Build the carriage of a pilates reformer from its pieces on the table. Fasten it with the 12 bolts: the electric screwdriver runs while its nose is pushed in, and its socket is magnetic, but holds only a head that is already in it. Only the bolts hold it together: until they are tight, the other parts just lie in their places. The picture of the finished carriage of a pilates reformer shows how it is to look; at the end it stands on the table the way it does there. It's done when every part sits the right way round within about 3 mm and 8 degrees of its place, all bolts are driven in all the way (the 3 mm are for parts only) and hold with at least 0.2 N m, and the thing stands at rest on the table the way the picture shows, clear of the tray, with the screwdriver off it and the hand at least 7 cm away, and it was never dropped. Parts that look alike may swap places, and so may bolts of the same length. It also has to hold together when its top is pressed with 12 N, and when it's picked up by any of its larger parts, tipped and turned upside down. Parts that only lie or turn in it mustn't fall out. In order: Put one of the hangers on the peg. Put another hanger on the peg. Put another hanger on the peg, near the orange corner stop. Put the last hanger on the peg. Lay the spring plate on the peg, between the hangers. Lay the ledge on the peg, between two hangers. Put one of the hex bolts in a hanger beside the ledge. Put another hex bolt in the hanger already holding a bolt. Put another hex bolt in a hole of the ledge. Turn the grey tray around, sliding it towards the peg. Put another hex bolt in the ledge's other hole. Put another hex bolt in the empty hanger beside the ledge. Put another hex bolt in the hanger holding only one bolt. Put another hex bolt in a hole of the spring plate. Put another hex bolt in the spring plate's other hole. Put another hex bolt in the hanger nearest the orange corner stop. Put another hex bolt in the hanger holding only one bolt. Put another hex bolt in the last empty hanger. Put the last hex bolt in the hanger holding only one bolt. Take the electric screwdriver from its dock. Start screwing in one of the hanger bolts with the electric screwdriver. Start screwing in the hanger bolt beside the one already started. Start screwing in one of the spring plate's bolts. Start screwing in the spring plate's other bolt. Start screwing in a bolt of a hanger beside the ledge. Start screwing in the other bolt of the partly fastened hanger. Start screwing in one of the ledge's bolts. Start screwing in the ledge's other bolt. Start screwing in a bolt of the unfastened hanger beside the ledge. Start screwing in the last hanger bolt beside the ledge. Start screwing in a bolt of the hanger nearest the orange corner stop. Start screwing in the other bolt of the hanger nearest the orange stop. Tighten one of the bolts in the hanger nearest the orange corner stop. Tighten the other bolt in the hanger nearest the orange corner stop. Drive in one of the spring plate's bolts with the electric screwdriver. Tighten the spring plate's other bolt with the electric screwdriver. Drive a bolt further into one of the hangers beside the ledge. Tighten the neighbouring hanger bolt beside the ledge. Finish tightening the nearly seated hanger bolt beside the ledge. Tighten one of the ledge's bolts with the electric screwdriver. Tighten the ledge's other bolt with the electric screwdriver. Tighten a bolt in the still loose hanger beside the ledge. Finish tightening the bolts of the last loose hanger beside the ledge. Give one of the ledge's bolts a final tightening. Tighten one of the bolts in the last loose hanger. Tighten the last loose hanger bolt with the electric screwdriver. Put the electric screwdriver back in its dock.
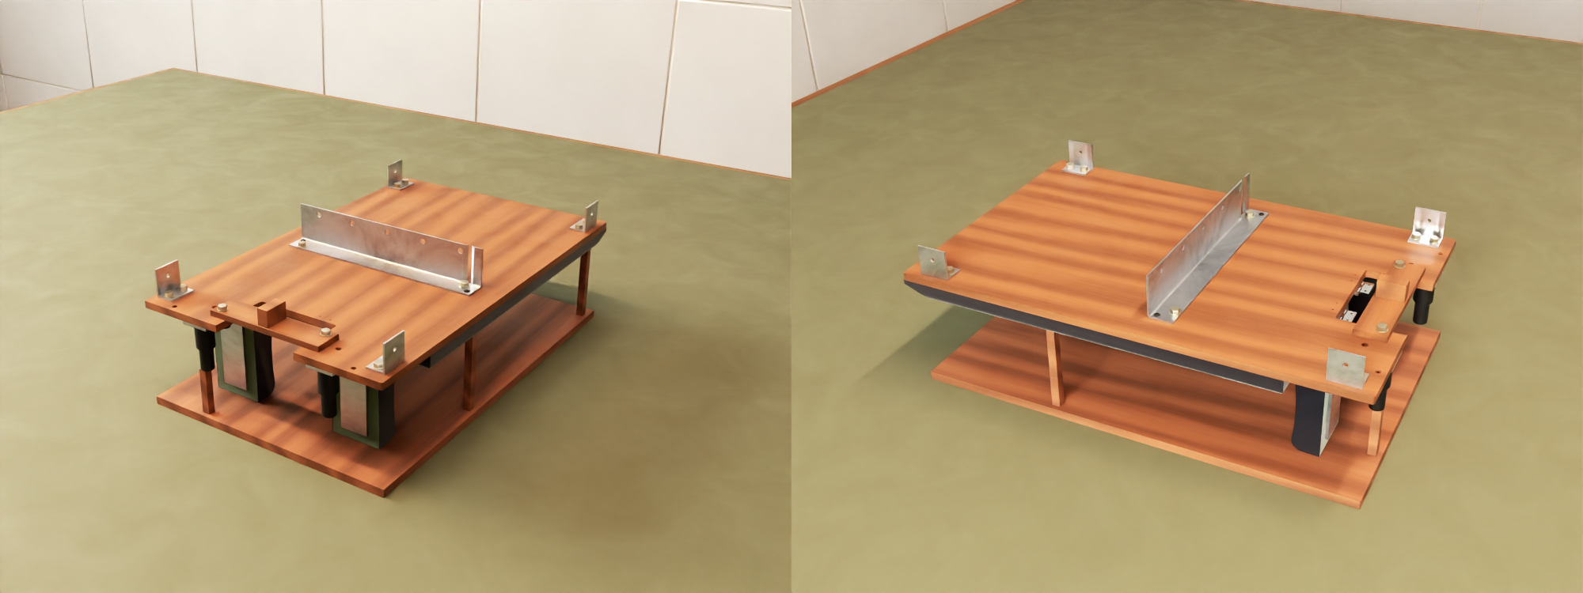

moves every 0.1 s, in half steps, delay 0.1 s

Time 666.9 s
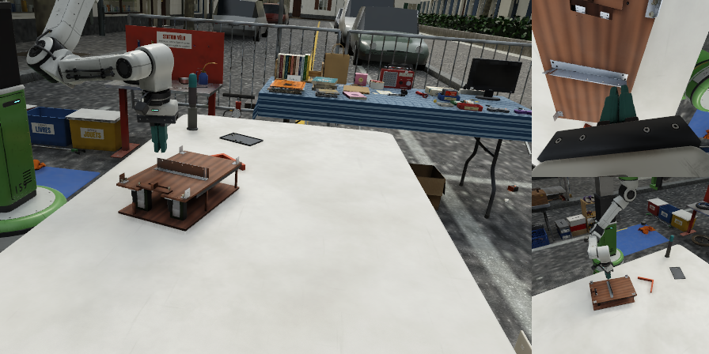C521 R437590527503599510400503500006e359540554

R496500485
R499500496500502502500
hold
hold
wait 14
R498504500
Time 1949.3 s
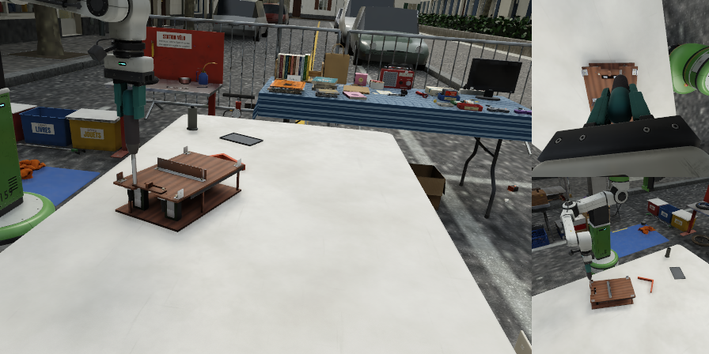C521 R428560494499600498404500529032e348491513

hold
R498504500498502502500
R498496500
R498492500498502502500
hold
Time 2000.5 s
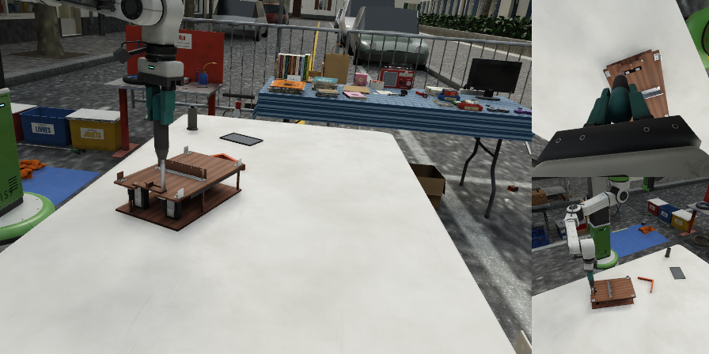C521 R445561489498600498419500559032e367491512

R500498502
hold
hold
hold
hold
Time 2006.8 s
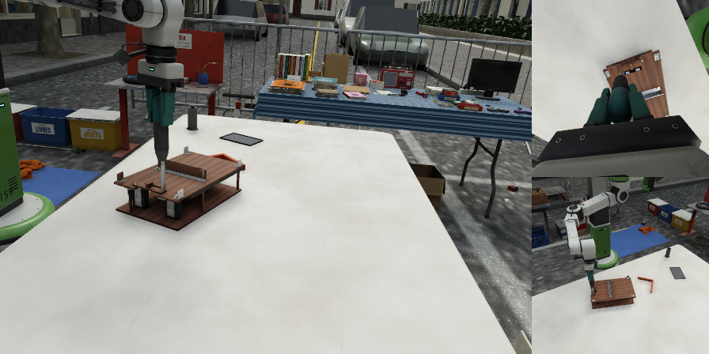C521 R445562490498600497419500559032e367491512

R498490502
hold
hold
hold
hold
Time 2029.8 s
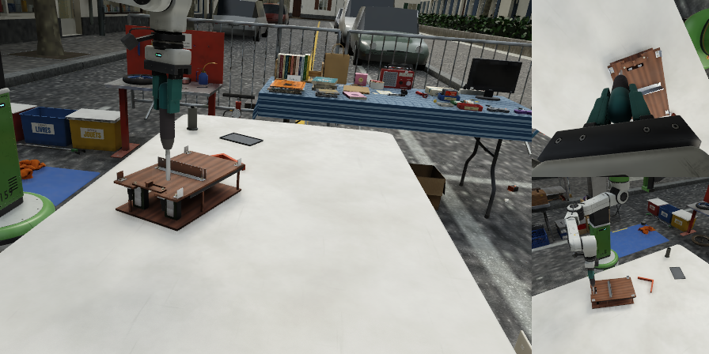C521 R449554489497600496419500559032e372488512

R532500493
R521500496
R509498495
hold
hold
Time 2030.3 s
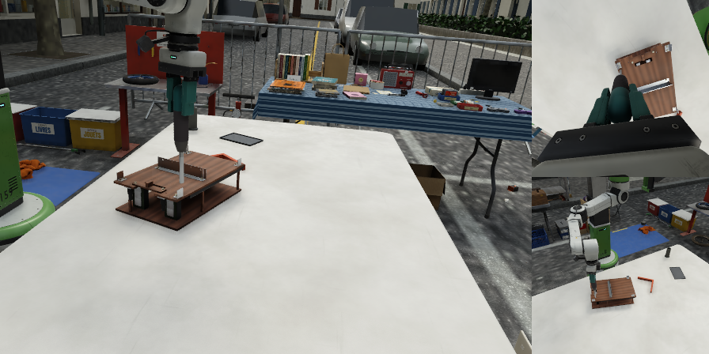C521 R457554487497600496419500559032e380488513

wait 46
R498496498
R491498492500500498500
R488502488
R490508490
R497514495
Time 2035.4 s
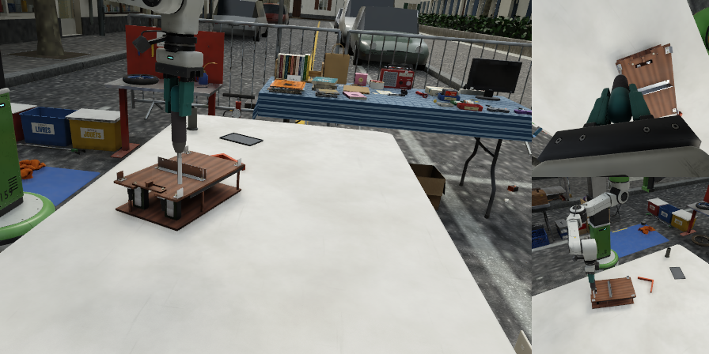C521 R456555486498600496419500559032e379488513

R500516498
R502514500
R502508500
R502504500
hold
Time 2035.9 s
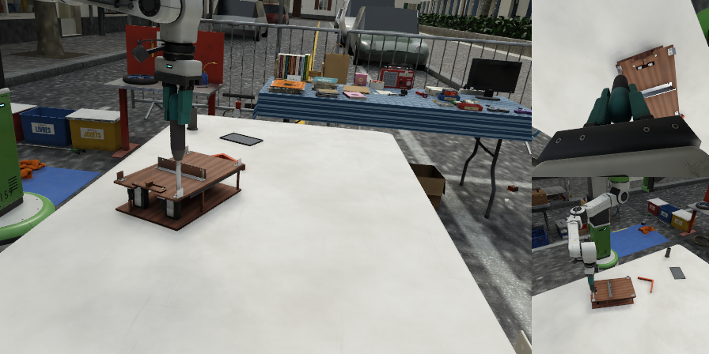C521 R455559485498600496419500559032e379490513

R500500500
hold
hold
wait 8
R498500502
hold
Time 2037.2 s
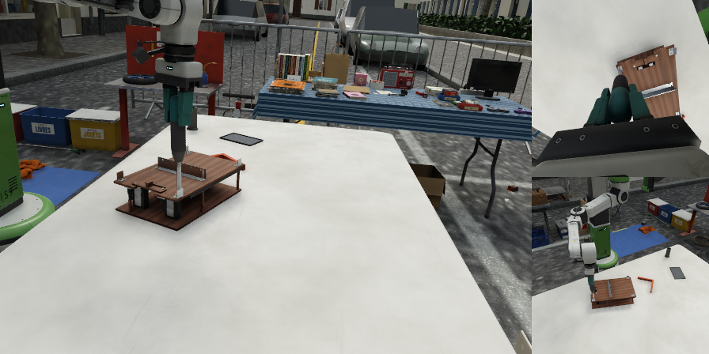C521 R456560485498600496419500559032e379491513

hold
R500500500
hold
hold
hold
hold
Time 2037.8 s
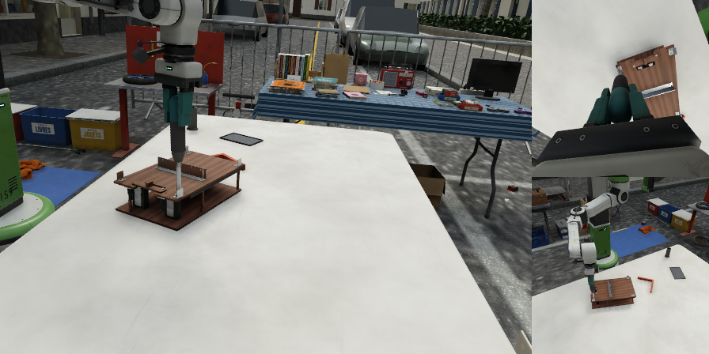C521 R456560485498600497419500559032e379491513

hold
R500500502500514500500
R497500504500550500500
R495498503502580500500
R496498501502592500500
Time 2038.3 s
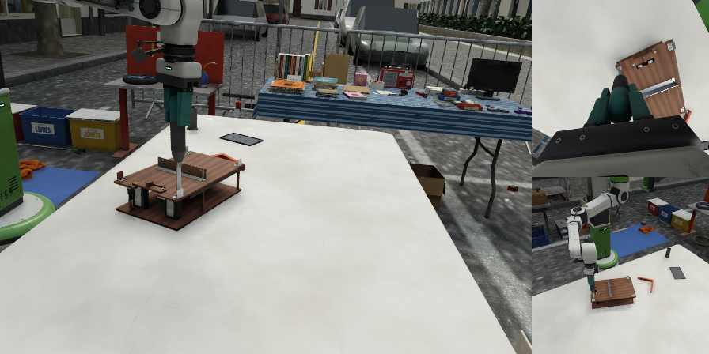C521 R455560485498600497430501572032e379491513

R498498502502564500500
R502498500500492500500
R504498499500432500500
R504500499500410500500
R504500499500408500500
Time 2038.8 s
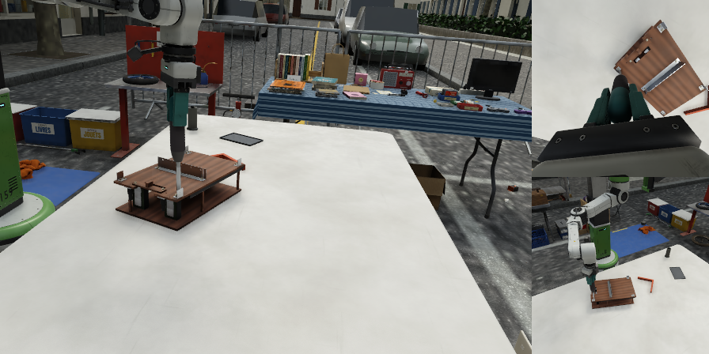C521 R455560485497600498446500584032e380491513

R502500498500408500500
R502498500500406498500
R502498500500406498500
R500498498500436500500
R498498498500508500500
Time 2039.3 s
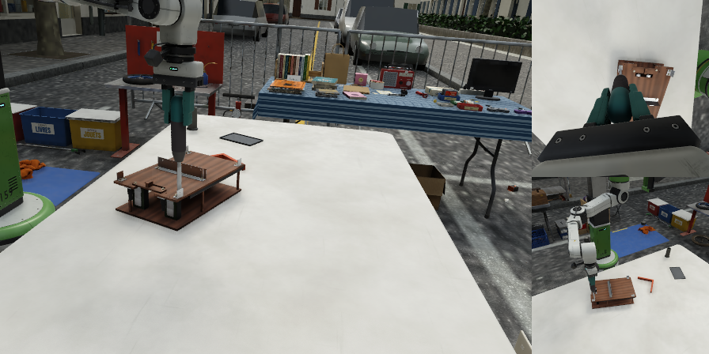C521 R456560485500600497401500512032e379490513

R498498500500568500500
R498500502498590500500
R498500502498578500500
R498500500500544500500
hold
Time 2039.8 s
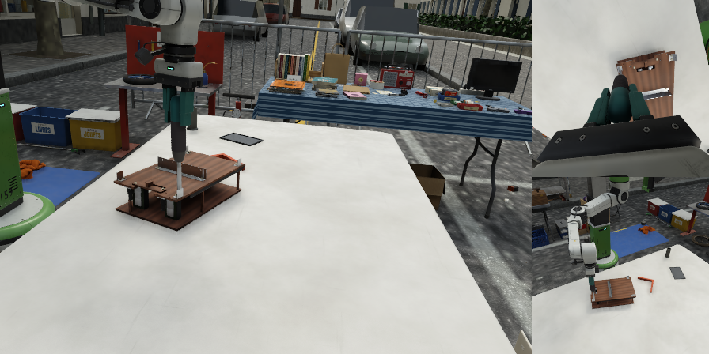C521 R456560485498600496416501554032e379490513

hold
hold
hold
hold
hold
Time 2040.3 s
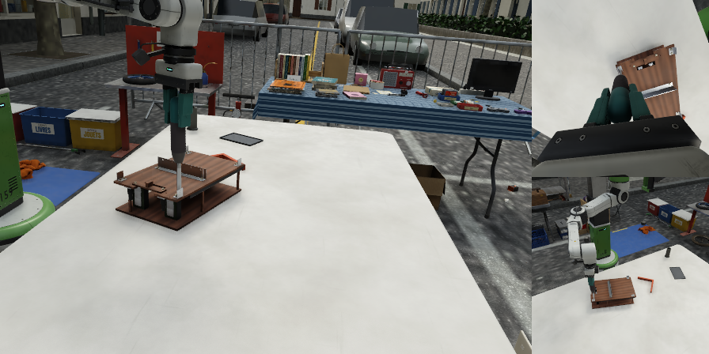C521 R456560485498600497420500559032e379490513

hold
R500498500
R500502500
R500508502
R498510502
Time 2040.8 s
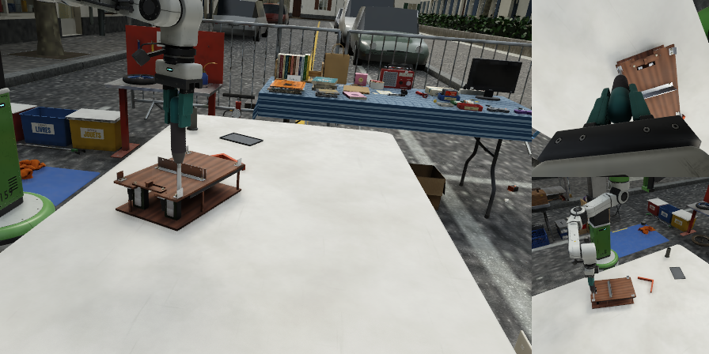C521 R456560485498600497420500559032e380490513

hold
hold
hold
R500500500
R500494500
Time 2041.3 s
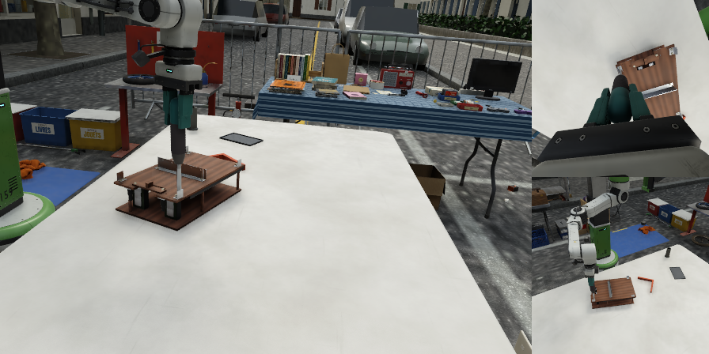C521 R456561485498600497419500559032e380491513

hold
hold
R500502502
R500508502
R500510502
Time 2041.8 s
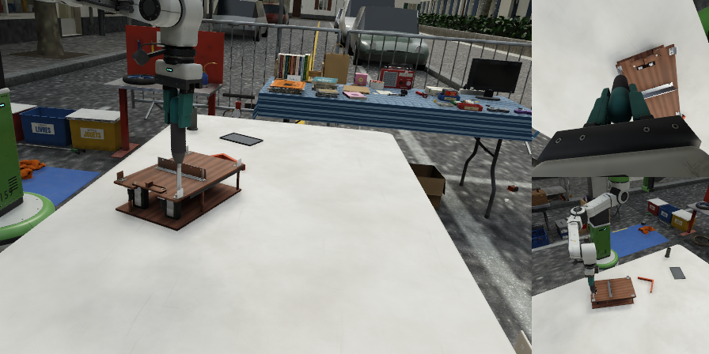C521 R456561485498600497420500559032e380490513

hold
hold
hold
R500500500
R500494500
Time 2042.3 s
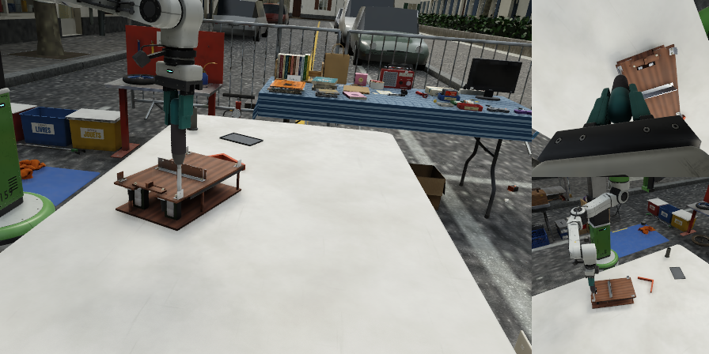C521 R456561485498600497419500559032e380491513

R500494500
hold
R500502500
R500508502
R500510502
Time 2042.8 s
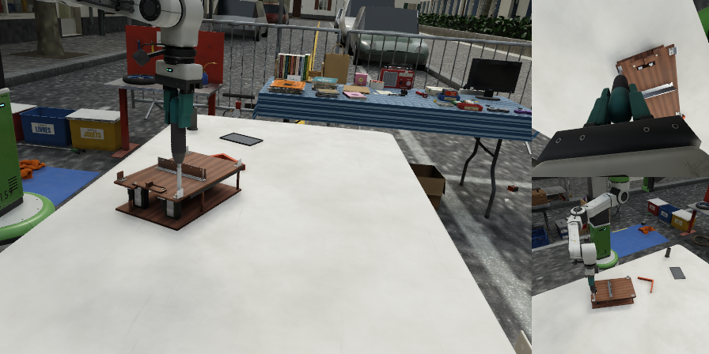C521 R456561485498600497419500559032e380490513

hold
hold
hold
R500500500
R500494500
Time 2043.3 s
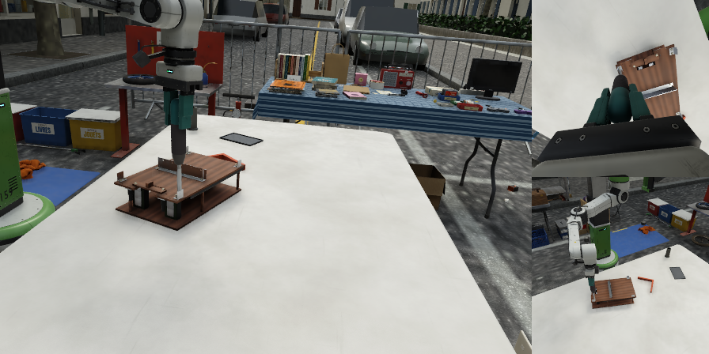C521 R456561485498600497419500559032e380491513

R500494500
hold
hold
hold
hold
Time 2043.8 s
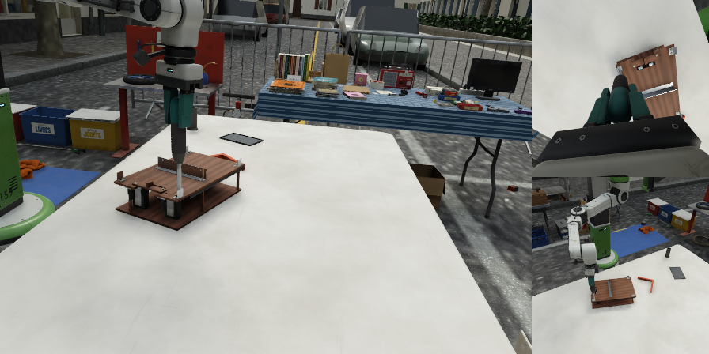C521 R456561485498600497419500559032e380490513

hold
hold
hold
hold
hold
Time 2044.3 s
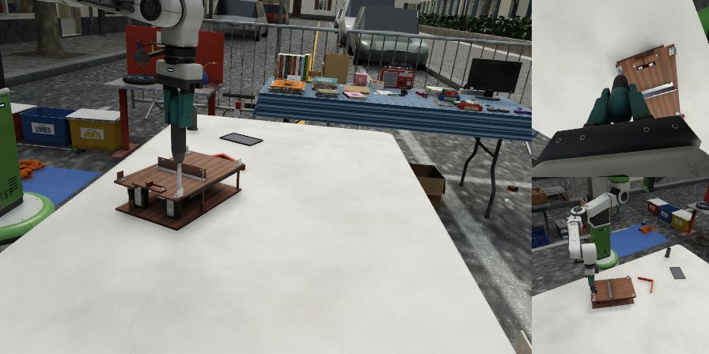C521 R456561485498600497419500559032e380490513

hold
hold
R498500500
R498502500500502500500
R498508500
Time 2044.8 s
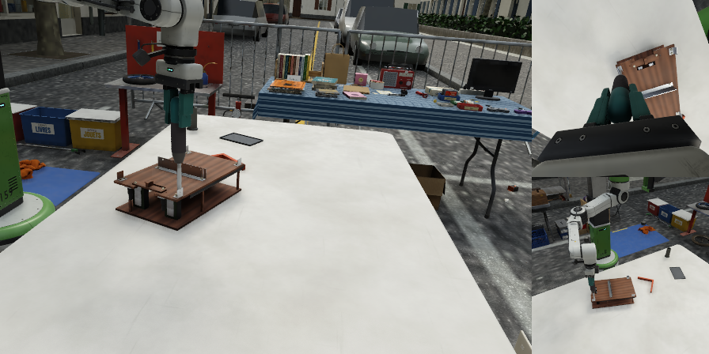C521 R456561485498600497419500559032e380490513

R498510500500502500500
R498508500
R498506500500502500500
hold
R498502500498502500500
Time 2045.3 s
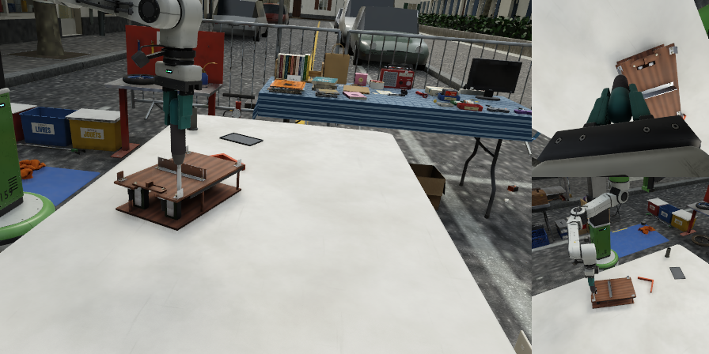C521 R456561485498600497420500561032e380491513

R498494502498504502500
R498492500
R498494500500502500500
hold
hold
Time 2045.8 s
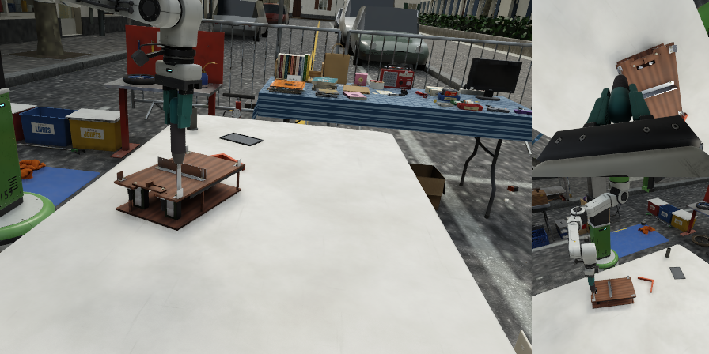C521 R455561485498600497422500562032e379491513

R500496500500502502500
hold
R500498500500502502500
hold
hold
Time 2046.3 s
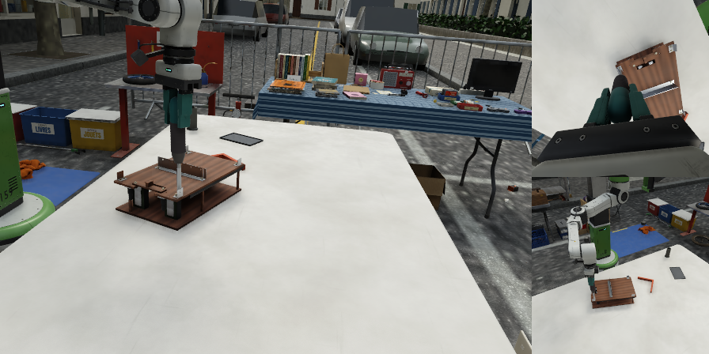C521 R455561485498600497423500563032e379490513

R498498500
hold
hold
hold
hold
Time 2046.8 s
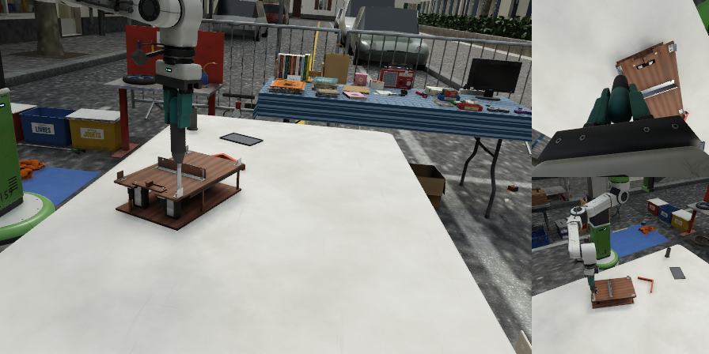C521 R456561485498600498423500564032e379490513

R498500500
R498502500498502502500
R498508500
R498512500500502502500
hold
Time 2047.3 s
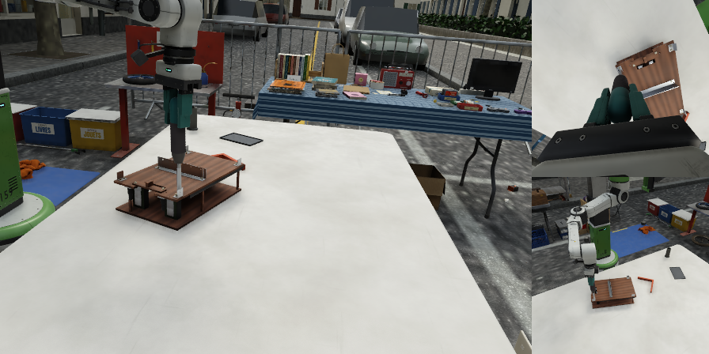C521 R455561485498600497423500564032e379491513

R500504500498502502500
R500498500
R498492498
R498494498500502500500
hold
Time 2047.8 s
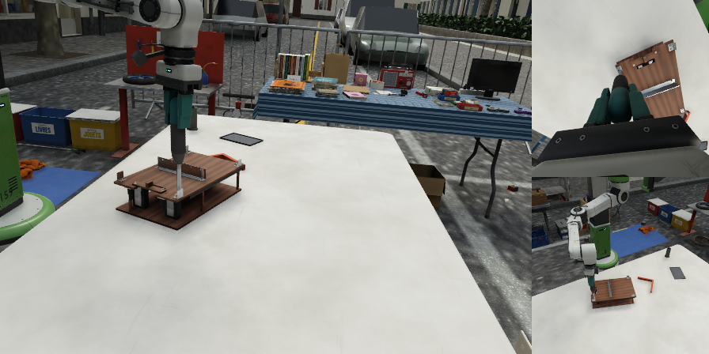C521 R456561485498600497424500565032e380491513

R500496500498502502500
R500496500498502502500
R500498500
R500498500498502500500
hold
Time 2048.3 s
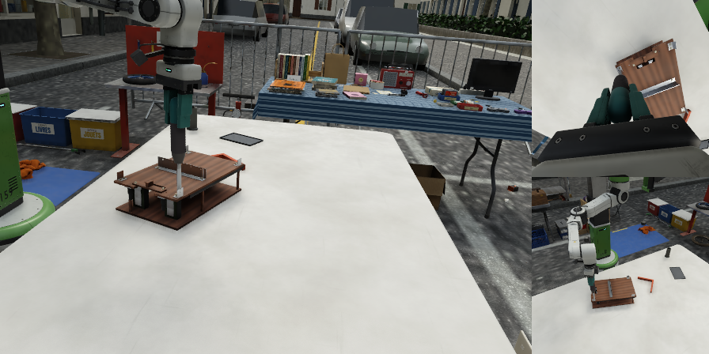C521 R456561485498600498425500567032e380490513

hold
hold
hold
hold
hold
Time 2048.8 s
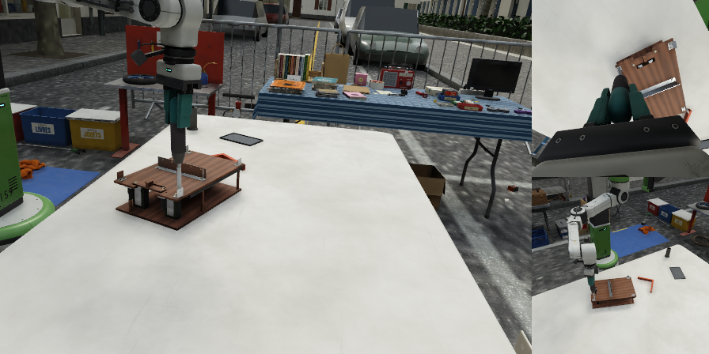C521 R456561485498600498426500567032e380490513

hold
R498500498
R498502498498502500500
R498508498
R500512500498502502500
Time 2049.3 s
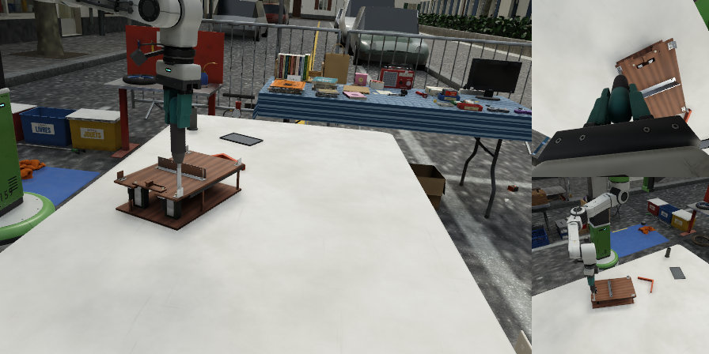C521 R455561485498600498426500567032e379491513

R500512500498502502500
hold
R498500498498502500500
R498492498e496504501
R498492500498502502500
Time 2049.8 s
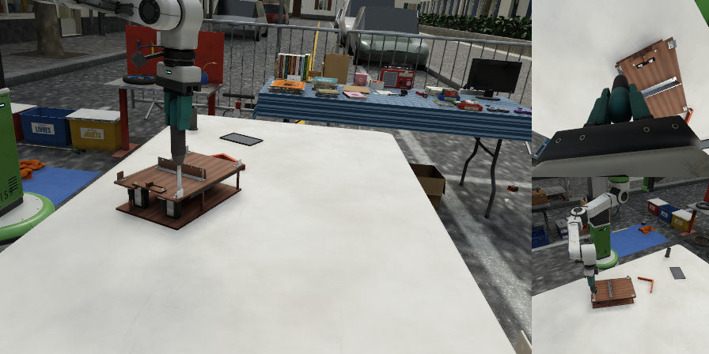C521 R456562485498600498427500568032e380491513

R498494500498504500500
hold
hold
R500496498498502502500
R500498498
